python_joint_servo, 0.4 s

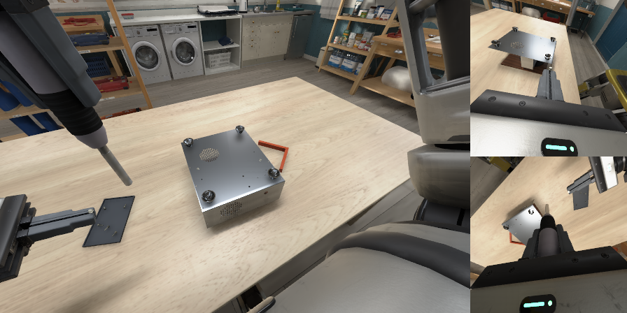R joints 138 6 -94 87 -49 96 -78, 331 37 428, 11 -5 -99, 37 93 0, 31. L joints 47 76 -61 121 -33 46 -84, 346 130 220, 2 -95 -30, -100 -1 -3, 2. Torso joints 384. Base. Head -27 45. Camera 112 -37 500, 63 -33 -71, -46 -89 0
right.servo_j([2.416, 0.105, -1.641, 1.517, -0.850, 1.673, -1.361])
right.gripper.move(0.031)
left.servo_j([0.812, 1.334, -1.073, 2.111, -0.583, 0.796, -1.466])
left.gripper.move(0.002)
torso.move(0.384)
base.move(0.000, 0.000, 0.000)
head.move(-0.479, 0.787)

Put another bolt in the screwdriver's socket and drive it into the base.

right.servo_j([2.359, 0.014, -1.663, 1.532, -0.907, 1.566, -1.394])
right.gripper.move(0.001)
left.servo_j([0.687, 1.263, -1.076, 2.169, -0.473, 0.663, -1.620])
left.gripper.move(0.000)
